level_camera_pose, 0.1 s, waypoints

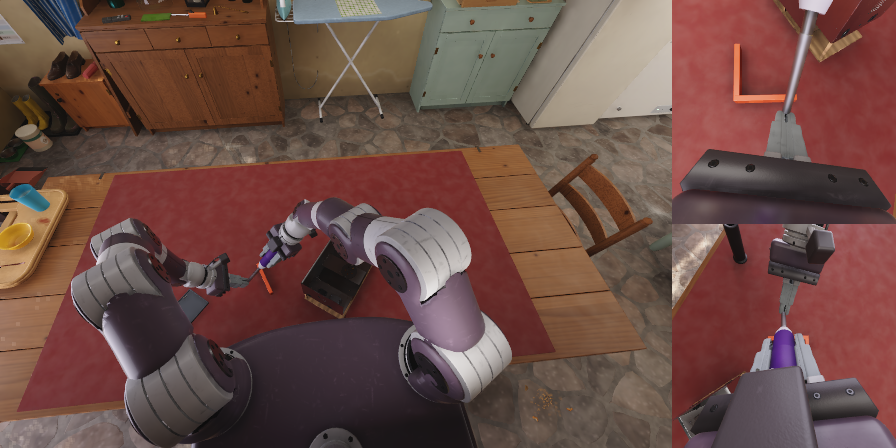R -205 803 386, -59 79 -19, -57 -24 78, 31. L -308 917 352, 57 80 17, 30 -1 -95, 2. Base. Camera 1784, 0 84 54, 100 0 0
R449701346441579481443476578031 L423729338557580517530499405002 B500500500

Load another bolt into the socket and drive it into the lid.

R449700347441579481442475577021 L423730338557580518530499405000
